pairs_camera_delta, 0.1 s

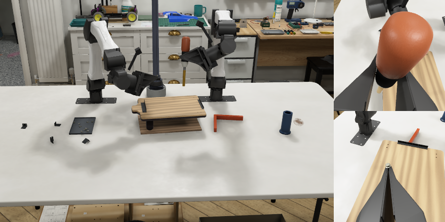R -51 -144 1695, 85 19 49, 46 21 -86, 2. L 63 -219 1589, -90 43 7, 0 -17 98, 30. Camera 835, 0 -90 -44

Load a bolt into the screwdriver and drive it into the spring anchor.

R: position x=+0 y=+0 z=+0 rotation rx=+0.0 ry=+0.0 rz=-0.1 grip=-2 | L: position x=-32 y=-25 z=+26 rotation rx=-2.2 ry=+5.9 rz=+3.3 grip=-10
